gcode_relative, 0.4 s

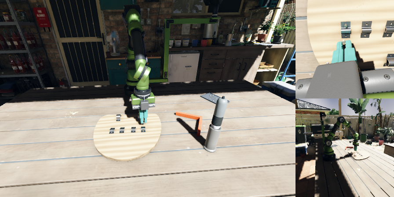R 402 39 50, 0 -1 -100, 13 -99 1, 6. Camera 906 29 422, -88 5 -47, 7 100 -2

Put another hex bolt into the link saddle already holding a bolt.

G91 G1 X0.7 Y-1.9 Z-10.1 A0.3 B-2.4 C-6.6 S3.7
